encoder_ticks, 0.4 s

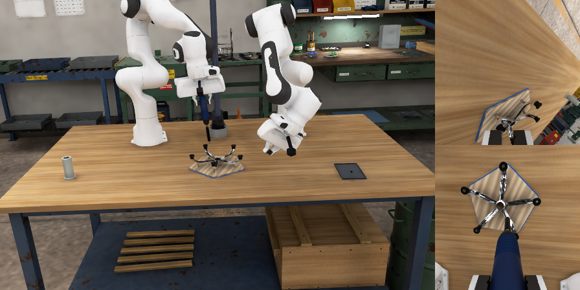R joints 11 -18 29 143 17 49 29, 393 -58 1048, 0 10 -99, 0 -99 -10, 31. L joints 53 26 -45 128 76 58 -20, 570 196 887, 0 -63 -78, 45 -70 56, 11. Camera 2078 5 1493, -93 -1 -36, 1 100 -4
2177,1845,2380,3679,2242,2611,2375,31,2650,2343,1535,3507,2915,2710,1820,11

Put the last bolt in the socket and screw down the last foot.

2213,1770,2424,3742,2238,2651,2447,0,2632,2333,1524,3528,2861,2679,1533,11
